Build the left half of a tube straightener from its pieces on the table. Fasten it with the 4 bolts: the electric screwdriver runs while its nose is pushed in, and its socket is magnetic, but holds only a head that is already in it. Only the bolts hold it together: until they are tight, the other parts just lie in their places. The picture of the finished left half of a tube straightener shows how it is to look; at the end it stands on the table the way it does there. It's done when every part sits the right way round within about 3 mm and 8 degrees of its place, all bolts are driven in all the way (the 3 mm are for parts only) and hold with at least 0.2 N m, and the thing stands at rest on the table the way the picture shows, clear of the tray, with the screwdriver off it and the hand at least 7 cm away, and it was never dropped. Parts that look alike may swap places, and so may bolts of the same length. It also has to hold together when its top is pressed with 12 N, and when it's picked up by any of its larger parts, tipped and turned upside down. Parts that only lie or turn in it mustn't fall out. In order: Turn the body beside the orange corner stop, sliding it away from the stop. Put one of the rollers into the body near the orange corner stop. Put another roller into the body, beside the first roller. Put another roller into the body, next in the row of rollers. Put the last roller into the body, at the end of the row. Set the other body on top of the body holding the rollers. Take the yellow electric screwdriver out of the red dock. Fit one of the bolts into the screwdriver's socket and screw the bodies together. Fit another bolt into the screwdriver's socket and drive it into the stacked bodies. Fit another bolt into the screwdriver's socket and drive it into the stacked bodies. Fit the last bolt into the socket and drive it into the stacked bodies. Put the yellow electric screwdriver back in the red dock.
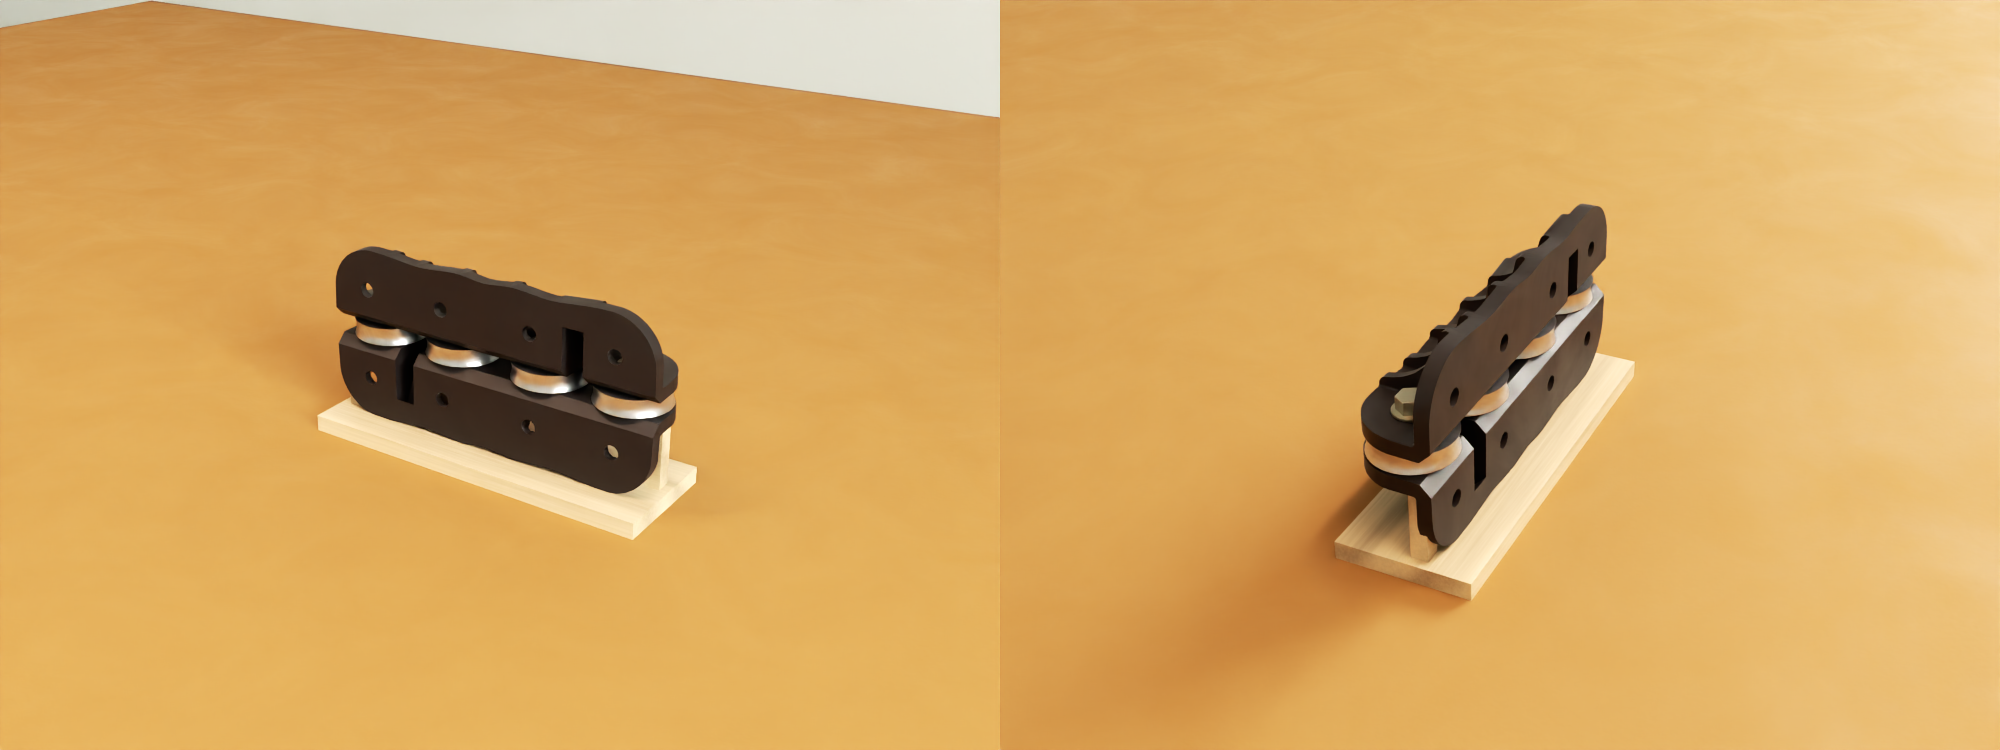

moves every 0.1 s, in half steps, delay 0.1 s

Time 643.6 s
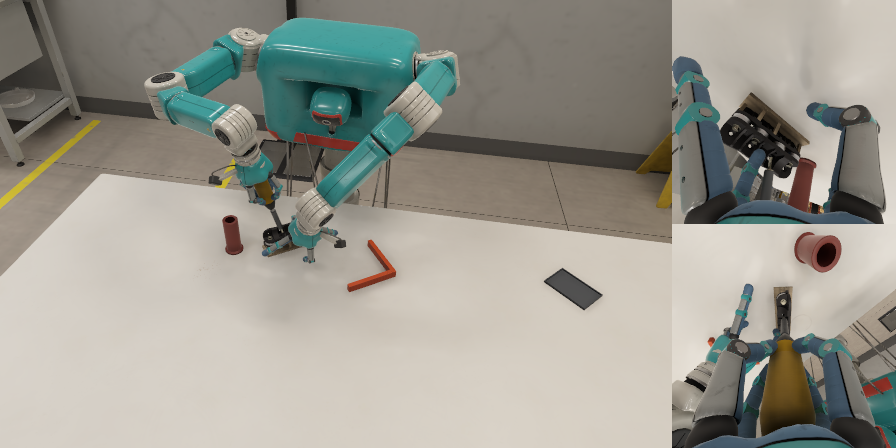C541 R461679476520596521532473591028t500481623i521500622m500523622r479500622e402636519 L481716474480588542537547420067t500540621i595500609m500459621r404500609e542623478

Ri465496475m503466478r533495477
Ri465496475m503466478r533495477
Ri465496475m503466478r533495477
Ri465496475m503466478r533495477
Ri465496475m503466478r533495477
Ri465496475m503466478r533495477
Ri465496475m503466478r533495477
Ri465496475m503466478r533495477
Ri465496475m503466478r533495477
Ri465496475m503466478r533495477
Ri465495475m503466478r533495477
Ri465495475m503466478r533495477
Ri465495475m503466478r533495477
Ri465495475m503466478r533495477
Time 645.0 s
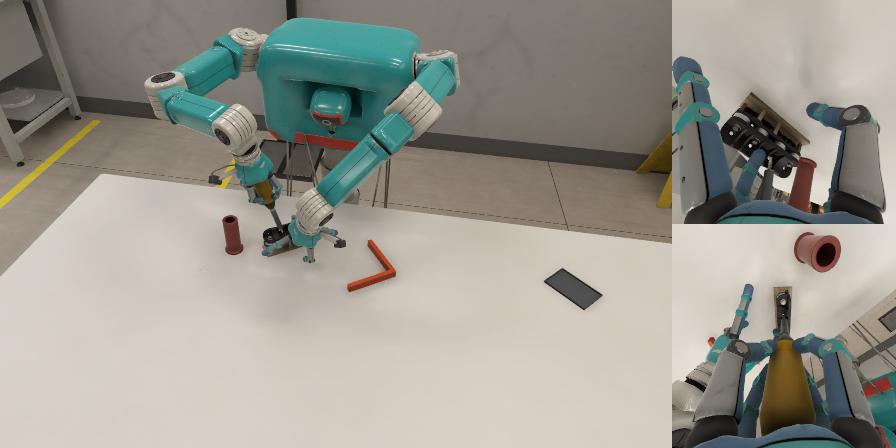C541 R461678476520596521532473591028t500481623i521500622m500523622r479500622e402636519 L481716474480588542537547420067t500540621i595500609m500459621r404500609e542623478

Ri465495475m503466478r533495477
Ri465495475m503466478r533495477
Ri465495475m503466478r533495477
Ri465495475m503466478r533495477
Ri465495475m503466478r533495477
Rt501525485i465495475m503466478r533495477
Rt501525485i465495475m503466478r533495477
Rt501525485i465495475m503466478r533495477
Rt501525485i465495475m503466478r533495477
Rt501525485i465495475m503466478r533495477
Rt501525485i465495475m503466478r533495477
Rt501525485i465495475m503466478r533495477
Rt501525485i465495475m503466478r533495477
Rt501525485i465495475m503466478r533495477
Rt501525485i465495475m503466478r533495477
Rt501525485i465495475m503466478r533495477
Rt501525485i465495475m503466478r533495477
Rt501525485i465495475m503466478r533495477
Rt501525485i465495475m503466478r533495477
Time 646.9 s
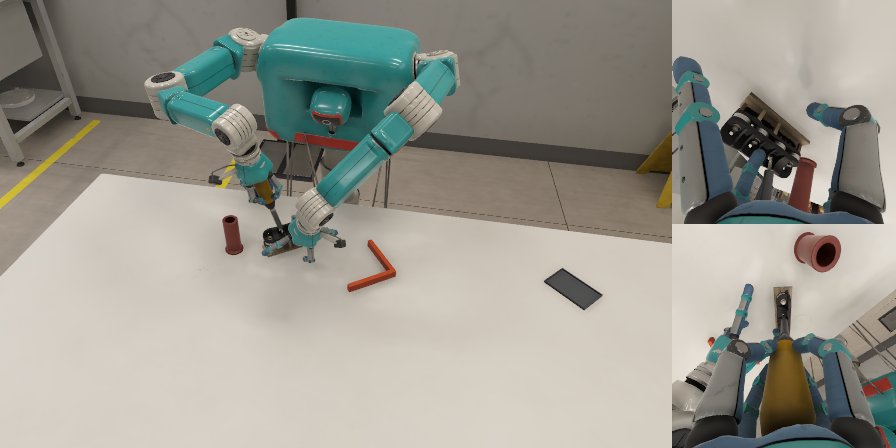C541 R461678476520596521532473591028t500481623i521500622m500523622r479500622e402636519 L481716474480588542537547420067t500540621i595500609m500459621r404500609e542623478

Rt501525485i465495475m503466478r533495477
Rt501525485i465495475m503466478r533495477
Rt501525485i465495475m503466478r533495477
Rt501525485i465495475m503466478r533495477
Rt501525485i465495475m503466478r533495477
Rt501525485i465495475m503466478r533495477
Rt501525485i465495475m503466478r533495477
Rt501525485i465495475m503466478r533495477
Rt501525485i465495475m503466478r533495477
Ri465495475m503466478r533495477
Ri465495475m503466478r533495477
Ri465495475m503466478r533495477
Ri465495475m503466478r533495477
Ri465495475m503466478r533495477
Ri465495475m503466478r533495477
Ri465495475m503466478r533495477
Ri465495475m503466478r533495477
Ri465495475m503466478r533495477
Ri465495475m503466478r533495477
Ri465495475m503466478r533495477
Ri465495475m503466478r533495477
Ri465495475m503466478r533495477
Ri465495475m503466478r533495477
Ri465495475m503466478r533495477
Ri465495475m503466478r533495477
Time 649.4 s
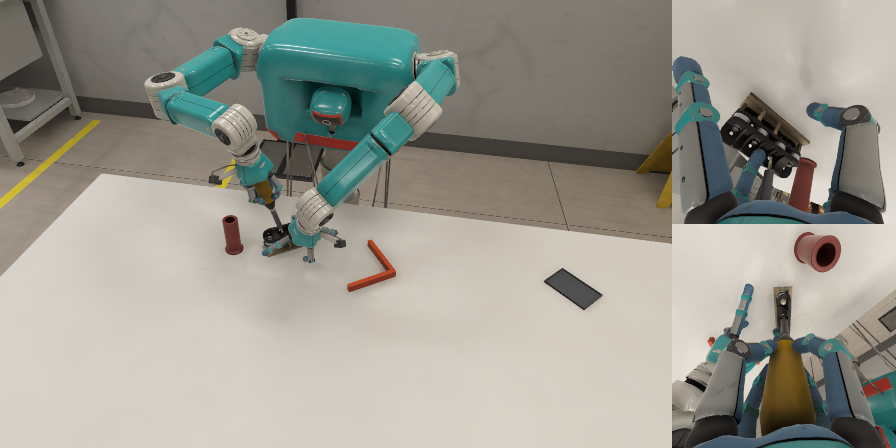C541 R461678476520596521532473591028t500481623i521500622m500523622r479500622e402636519 L481716474480588542537547420067t500540621i595500609m500459621r404500609e542623478

Ri465495475m503466478r533495477
Ri465495475m503466478r533495477
Ri465495475m503466478r533495477
Ri465495475m503466478r533495477
Ri465495475m503466478r533495477
Ri465495475m503466478r533495477
Ri465495475m503466478r533495477
Ri465495475m503466478r533495477
Ri465495475m503466478r533495477
Ri465495475m503466478r533495477
Ri465495475m503466478r533495477
Ri465495475m503466478r533495477
Ri465495475m503466478r533495477
Ri465495475m503466478r533495477
Ri465495475m503467478r533495477
R499496502i465495475m503467478r533495477
R499500502i465495475m503466478r533495477
R497504500t501525485i465495475m503466478r533495477
R497506500501500498500i465495475m503466478r533495477
R497504500i465495475m503467478r533495477
R499502502i465495475m503467478r533495477
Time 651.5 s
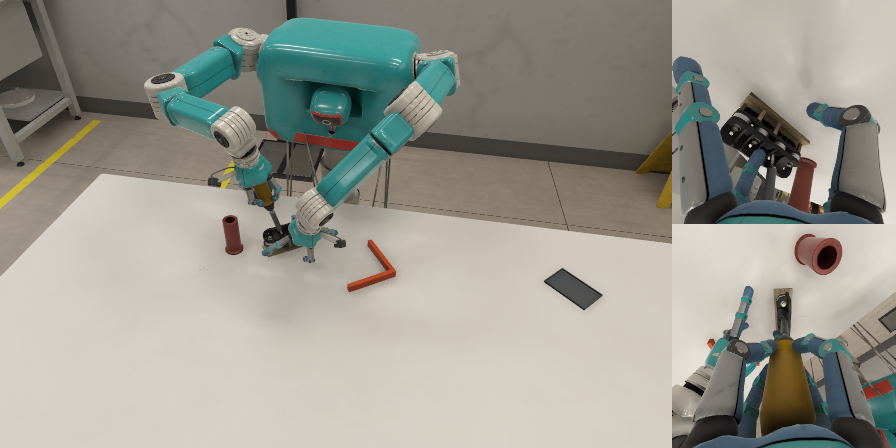C541 R460680476520596521532473591028t500481623i521500622m500523622r479500622e402637519 L481716474480588542537547420067t500540621i595500609m500459621r404500609e542623478

R499498502498496499500i465495475m503467478r533495477
R500498503497488497500i465495475m503466478r533495477
R500496500495482496500i465495475m503466478r533495477
R502496501495480496500t501524485i465495475m503466478r533495477
R500496500495478496500i465495475m503467478r533495477
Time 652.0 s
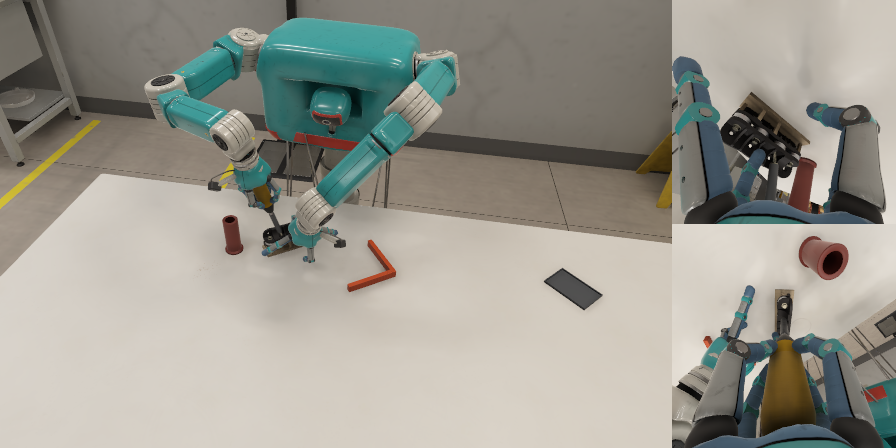C541 R460681476521595521524474593028t500481623i521500622m500523622r479500622e402638519 L481716474480588542537547420067t500540621i595500609m500459621r404500609e542623478

R499496502495476496500t501525485i465495475m503467478r533495477
R499494502494474495500t501525485i465495475m503467478r533495477
R503494503493472496500t501525485i465495475m503467478r533495477
R505494504491474498500t501525485i465495475m503467478r533495477
R506492508490480502500t501525485i465495475m503467478r533495477
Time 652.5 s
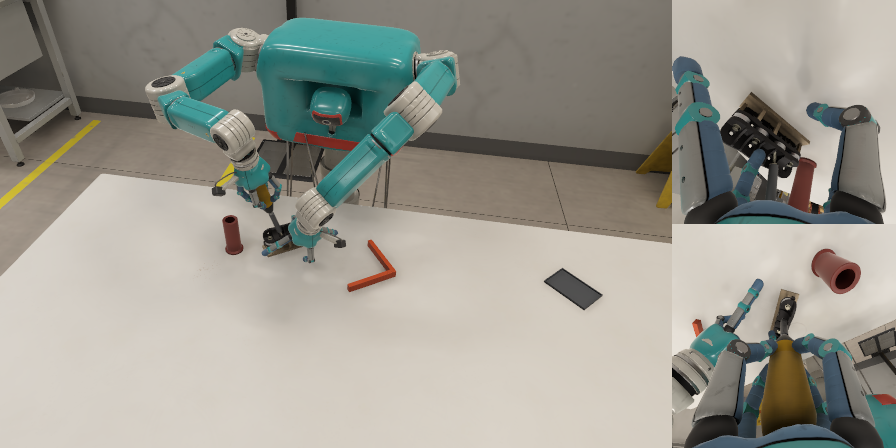C541 R460681476519596521501478598028t500481623i521500622m500523622r479500622e402639519 L481716474480588542537547420067t500540621i595500609m500459621r404500609e542623478

R507492511492484504500t501525485i465495475m503467478r533495477
R510492510492492506500t501525485i465495475m503467478r533495477
R510494510494502508500i465495475m503466478r533495477
R510494510495508506500t501525485i465495475m503467478r533495477
R507494511495510506500t501525485i465495475m503467478r533495477
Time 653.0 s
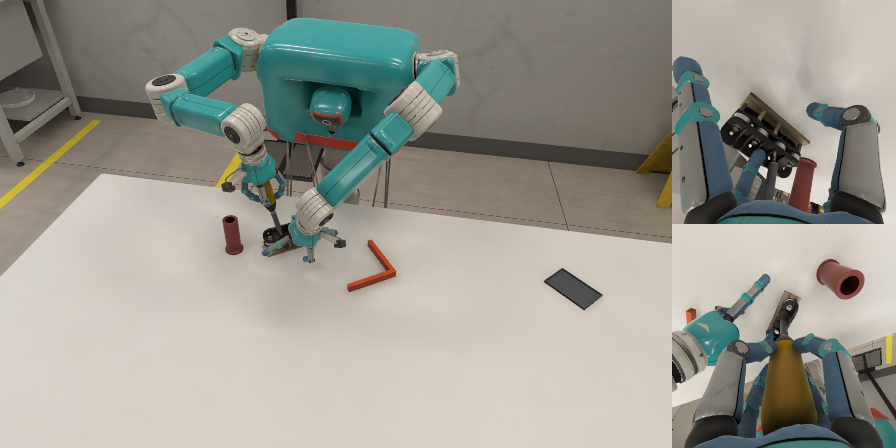C541 R462681478514598516491485598028t500481623i521500622m500523622r479500622e402638518 L481716474480588542537547420067t500540621i595500609m500459621r404500609e542623478

R507494511494510508500t501525485i465495475m503467478r533495477
R510494510495510509500t501525485i465495475m503467478r533495477
R510494510496510507500t501525485i465495475m503467478r533495477
R510494510495510506500t501525485i465495475m503467478r533495477
R508494512494510508500t501525485i465495475m503467478r533495477e500488500
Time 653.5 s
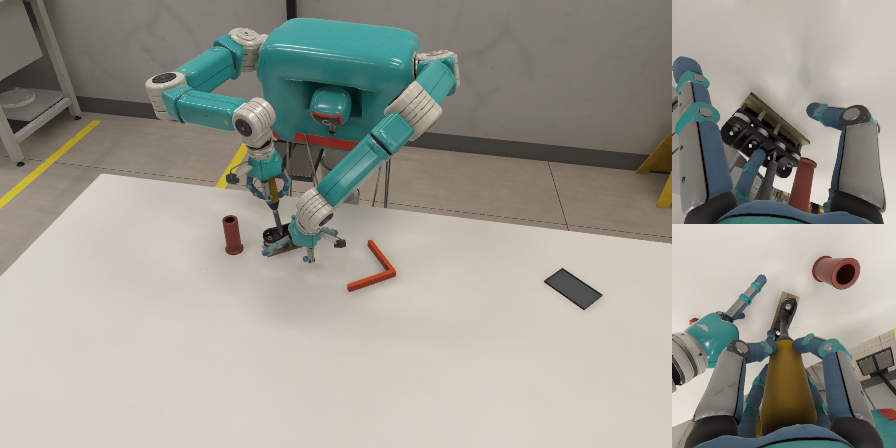C541 R464680480508599511501489599028t500481623i521500622m500523622r479500622e403636518 L481716474480588542537547420067t500540621i595500609m500459621r404500609e542623478

R508496512494510508500t501525485i465495475m503467478r533495477
R510496510495510506500t501525485i465495475m503467478r533495477
R510496510495508506500t501525485i465495475m503467478r533495477
R510496510495502506500t501525485i465495475m503467478r533495477
R510496510495500506500t501525485i465495475m503467478r533495477
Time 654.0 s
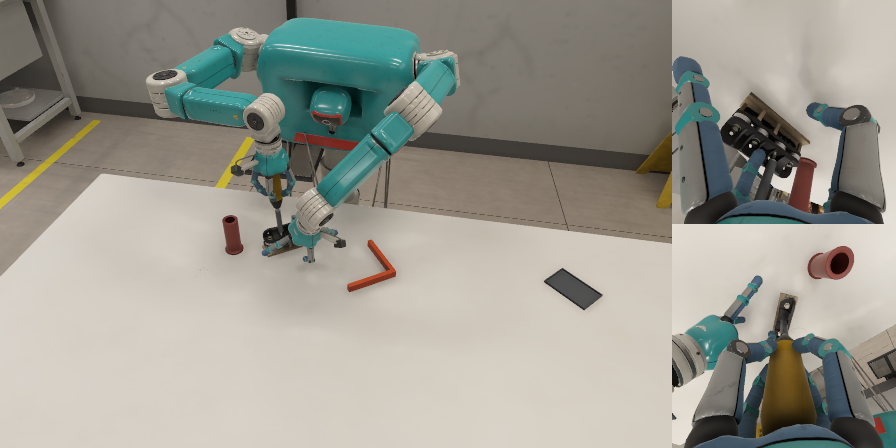C541 R466681482503600505510495599028t500481623i521500622m500523622r479500622e403634518 L481716474480588542537547420067t500540621i595500609m500459621r404500609e542623478

R506498508i465495475m503467478r533495477
R502500504i465495475m503467478r533495477
R500500503t501524485i465495475m503466478r533495477
R502498501t501524485i465495475m503466478r533495477
R502498501t501525485i465495475m503467478r533495477
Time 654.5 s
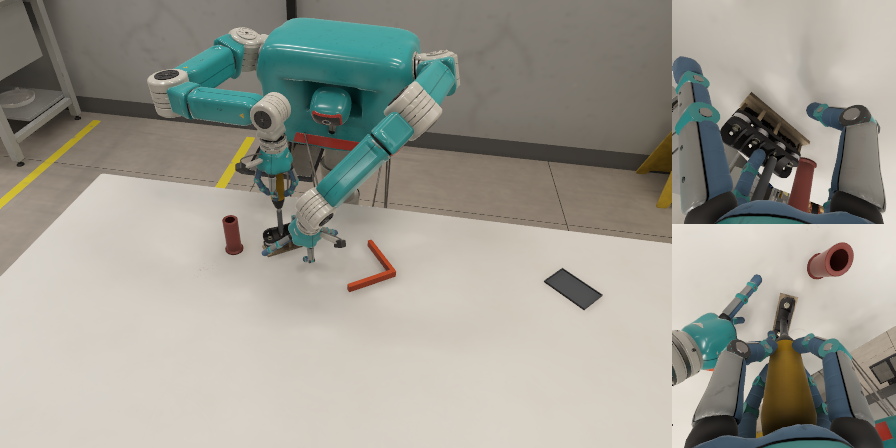C541 R467681483501600503511497599028t500481623i521500622m500523622r479500622e404634518 L481716474480588542537547420067t500540621i595500609m500459621r404500609e542623478

R502500501t501525485i465495475m503467478r533495477
R500500503t501525485i465495475m503467478r533495477
R500500503t501524485i465495475m503467478r533495477
R500502503i465495475m503467478r533495477
R500496503i465495475m503467478r533495477
Rt501524486i465495476m503467478r533495478
Ri465495475m503466478r533495477
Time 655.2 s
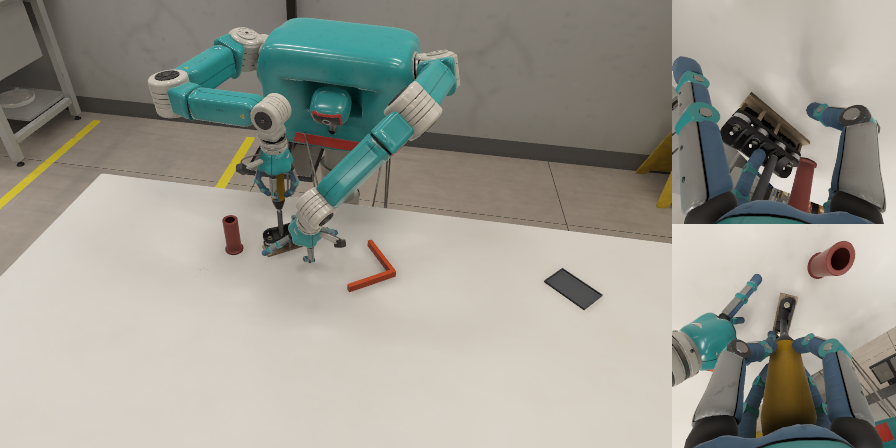C541 R468682483500600503510497599028t500481623i521500622m500523622r479500622e404634517 L481716474480588542537547420067t500540621i595500609m500459621r404500609e542623478

Ri465495475m503467478r533495477
Ri465495475m503467478r533495477
Ri465495475m503467478r533495477
Ri465495475m503467478r533495477
Ri465495475m503467478r533495477
Ri465495475m503467478r533495477
Ri465495475m503467478r533495477
Ri465495475m503467478r533495477
Ri465495475m503467478r533495477
Ri465495475m503467478r533495477
Ri465495475m503467478r533495477
Ri465495475m503467478r533495477
Ri465495475m503467478r533495477
Ri465495475m503467478r533495477
Ri465495475m503467478r533495477
Ri465495475m503467478r533495477
Ri465495475m503467478r533495477
Ri465495475m503467478r533495477
Ri465495475m503467478r533495477
Ri465495475m503467478r533495477
Ri465495475m503467478r533495477
Ri465495475m503467478r533495477
Ri465495475m503467478r533495477
Ri465495475m503467478r533495477
Rt501524486i465495476m503467478r533495478
Rt501524486i465495476m503467478r533495478
Ri465495475m503467478r533495477
Ri465495475m503467478r533495477
Ri465495475m503467478r533495477
Ri465495475m503467478r533495477
Ri465495475m503467478r533495477
Ri465495476m503467478r533495478
Ri465495476m503467478r533495478
Ri465495475m503467478r533495477
Ri465495475m503467478r533495477
Ri465495475m503467478r533495477
Rt501524486i465495476m503467478r533495478
Rt501524486i465495476m503467478r533495478
Ri465495475m503467478r533495477
Ri465495475m503467478r533495477
Ri465495475m503467478r533495477
Rt501524486i465495476m503467478r533495478
Rt501524486i465495476m503467478r533495478
Ri465495475m503467478r533495477
Ri465495475m503467478r533495477
Ri465495475m503467478r533495477
Rt501524486i465495476m503467478r533495478
Rt501524486i465495476m503467478r533495478
Rt501524486i465495475m503467478r533495477
Ri465495475m503467478r533495477
Rt501524486i465495475m503467478r533495477
Rt501524486i465495476m503467478r533495478
Rt501524486i465495476m503467478r533495478
Rt501524486i465495475m503467478r533495477
Rt501524486i465495475m503467478r533495477
Rt501524486i465495475m503467478r533495477
Rt501524486i465495476m503467478r533495478
Rt501524486i465495476m503467478r533495478
Rt501524486i465495475m503467478r533495477
Rt501524486i465495475m503467478r533495477
Rt501524486i465495475m503467478r533495477
Rt501524486i465495476m503467478r533495478
Rt501524486i465495476m503467478r533495478
Rt501524486i465495475m503467478r533495477
Rt501524486i465495475m503467478r533495477
Rt501524486i465495475m503467478r533495477
Rt501524486i465495476m503467478r533495478
Rt501524486i465495476m503467478r533495478
Rt501524486i465495475m503467478r533495477
Rt501524486i465495475m503467478r533495477
Rt501524486i465495475m503467478r533495477
Rt501524486i465495475m503467478r533495477
Rt501524486i465495475m503467478r533495477
Rt501524486i465495476m503467478r533495478
Rt501524486i465495476m503467478r533495478
Rt501524486i465495475m503467478r533495477
Rt501524486i465495475m503467478r533495477
Rt501524486i465495475m503467478r533495477
Rt501524486i465495475m503467478r533495477
Rt501524486i465495475m503467478r533495477
Rt501524486i465495475m503467478r533495477
Rt501524486i465495475m503467478r533495477
Rt501524486i465495475m503467478r533495477
Rt501524486i465495475m503467478r533495477
Rt501524486i465495475m503467478r533495477
Rt501524486i465495475m503467478r533495477
Rt501524486i465495475m503467478r533495477
Rt501524486i465495475m503467478r533495477
Rt501524486i465495475m503467478r533495477
Rt501524486i465495475m503467478r533495477
Rt501524486i465495475m503467478r533495477
Rt501524486i465495475m503467478r533495477
Rt501524486i465495475m503467478r533495477
Rt501524486i465495475m503467478r533495477
Rt501524486i465495475m503467478r533495477
Rt501524486i465495475m503467478r533495477
Rt501524486i465495475m503467478r533495477
Rt501524486i465495475m503467478r533495477
Rt501524486i465495475m503467478r533495477
Rt501524486i465495475m503467478r533495477
Rt501524486i465495475m503467478r533495477
Rt501524486i465495475m503467478r533495477
Rt501524486i465495475m503467478r533495477
Rt501524486i465495475m503467478r533495477
Rt501524486i465495475m503467478r533495477
Rt501524486i465495475m503467478r533495477
Rt501524486i465495475m503467478r533495477
Rt501524486i465495475m503467478r533495477
Rt501524486i465495475m503467478r533495477
Rt501524486i465495475m503467478r533495477
Rt501524486i465495475m503467478r533495477
Rt501524486i465495475m503467478r533495477
Rt501524486i465495475m503467478r533495477
Rt501524486i465495475m503467478r533495477
Rt501524486i465495475m503467478r533495477
Rt501524486i465495475m503467478r533495477
Rt501524486i465495475m503467478r533495477
Rt501524486i465495475m503467478r533495477
Rt501524486i465495475m503467478r533495477
Rt501524486i465495475m503467478r533495477
Rt501524486i465495475m503467478r533495477
Rt501524486i465495475m503467478r533495477
Rt501524486i465495475m503467478r533495477
Rt501524486i465495475m503467478r533495477
Rt501524486i465495475m503467478r533495477
Rt501524486i465495475m503467478r533495477
Rt501524486i465495475m503467478r533495477
Rt501524486i465495475m503467478r533495477
Rt501524486i465495475m503467478r533495477
Rt501524486i465495475m503467478r533495477
Rt501524486i465495475m503467478r533495477
Rt501524486i465495475m503467478r533495477
Rt501524486i465495475m503467478r533495477
Rt501524486i465495475m503467478r533495477
Rt501524486i465495475m503467478r533495477
Rt501524486i465495475m503467478r533495477
Rt501524486i465495475m503467478r533495477
Rt501524486i465495475m503467478r533495477
Rt501524486i465495475m503467478r533495477
Rt501524486i465495475m503467478r533495477
Rt501524486i465495475m503467478r533495477
Rt501524486i465495475m503467478r533495477
Rt501524486i465495475m503467478r533495477
Rt501524486i465495475m503467478r533495477
Rt501524486i465495475m503467478r533495477
Rt501524486i465495475m503467478r533495477
Rt501524486i465495475m503467478r533495477
Rt501524486i465495475m503467478r533495477
Rt501524486i465495475m503467478r533495477
Rt501524486i465495475m503467478r533495477
Rt501524486i465495475m503467478r533495477
Rt501524486i465495475m503467478r533495477
Rt501524486i465495475m503467478r533495477
Rt501524486i465495475m503467478r533495477
Rt501524486i465495475m503467478r533495477
Rt501524486i465495475m503467478r533495477
Rt501524486i465495475m503467478r533495477
Rt501524486i465495475m503467478r533495477
Rt501524486i465495475m503467478r533495477
Rt501524486i465495475m503467478r533495477
Rt501524486i465495475m503467478r533495477
Rt501524486i465495475m503467478r533495477
Rt501524486i465495475m503467478r533495477
Rt501524486i465495475m503467478r533495477
Rt501524486i465495475m503467478r533495477
Rt501524486i465495475m503467478r533495477
Rt501524486i465495475m503467478r533495477
Rt501524486i465495475m503467478r533495477
Rt501524486i465495475m503467478r533495477
R499500502t501524486i465495475m503467478r533495477
R499506502t501524486i465495475m503467478r533495477
R499516502i465495476m503467478r533495478
R500522503i465495476m503467478r533495478
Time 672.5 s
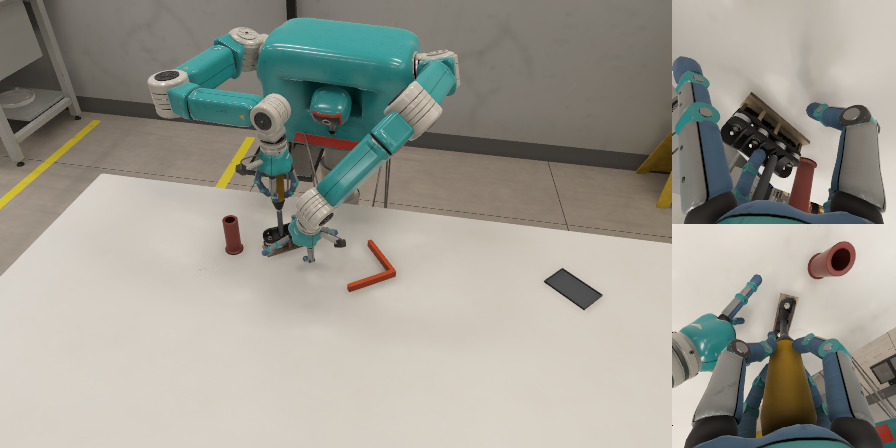C541 R467682483501600502511498599028t500481623i521500622m500523622r479500622e404635518 L481716474480588542537547420067t500540621i595500609m500459621r404500609e542623478

R500524503t501523487i465495476m503467478r533495478
R500528503t501523487i466495477m503467479r533495478
Rt500526483i467500478m500465478
hold
hold
